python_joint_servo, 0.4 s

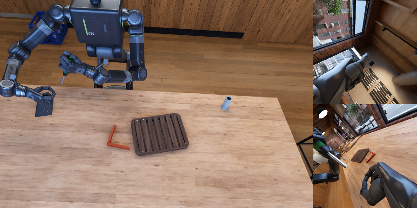R joints 46 48 -40 76 128 -81 4, 444 -194 949, -65 70 -29, 76 63 -18, 0, tips 19 40 106, 19 53 107, 7 45 63, -10 43 56, -22 42 51. L joints 37 6 -35 101 139 -30 0, 404 -96 1201, -50 -72 49, -86 33 -39, 0, tips 66 -94 79, 22 -38 73, 5 -35 71, -11 -29 64, -28 -40 73. Torso joints 283. Base. Camera 1212 330 1881, -61 3 -79, -2 100 6
right.servo_j([0.808, 0.838, -0.706, 1.332, 2.240, -1.417, 0.078])
right.gripper.move(0.000)
right.move_thumb(0.019, 0.040, 0.106)
right.move_index(0.019, 0.053, 0.107)
right.move_middle(0.007, 0.045, 0.063)
right.move_ring(-0.010, 0.043, 0.056)
right.move_little(-0.022, 0.042, 0.051)
left.servo_j([0.642, 0.110, -0.616, 1.769, 2.423, -0.522, 0.007])
left.gripper.move(0.000)
left.move_thumb(0.066, -0.094, 0.079)
left.move_index(0.022, -0.038, 0.073)
left.move_middle(0.005, -0.035, 0.071)
left.move_ring(-0.011, -0.029, 0.064)
left.move_little(-0.028, -0.040, 0.073)
torso.move(0.283)
base.move(0.000, 0.000, 0.000)

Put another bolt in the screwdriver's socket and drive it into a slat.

right.servo_j([0.798, 0.852, -0.705, 1.503, 2.237, -1.262, 0.311])
right.move_thumb(0.019, 0.044, 0.103)
right.move_index(0.020, 0.048, 0.104)
right.move_middle(0.007, 0.044, 0.063)
right.move_little(-0.021, 0.041, 0.051)
left.servo_j([0.645, 0.109, -0.616, 1.768, 2.422, -0.523, 0.006])
left.move_thumb(0.064, -0.095, 0.079)
left.move_index(0.022, -0.040, 0.068)
left.move_middle(0.005, -0.038, 0.065)
left.move_ring(-0.011, -0.032, 0.059)
left.move_little(-0.028, -0.040, 0.071)
